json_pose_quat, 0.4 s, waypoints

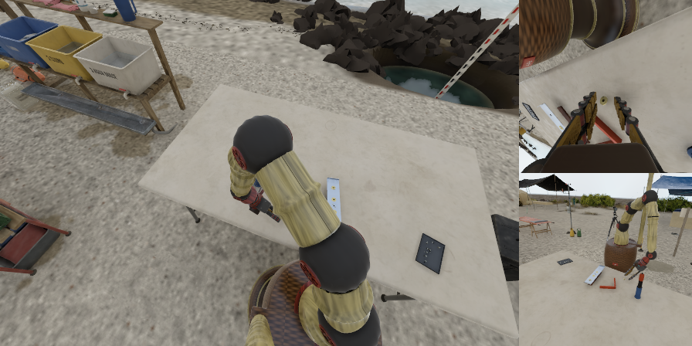R 382 184 46, 2 -53 -85, 47 75 -46, 36. Base. Camera 45 207 955, 52 8 -85, 16 -99 0
{"arm": {"position": [0.382, 0.184, 0.046], "rotation": [0.078, 0.230, 0.933, -0.264], "gripper": 0.036}, "base": [0.000, 0.000, 0.000]}

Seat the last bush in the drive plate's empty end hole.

{"arm": {"position": [0.371, 0.179, 0.045], "rotation": [0.013, 0.118, 0.989, -0.093]}}
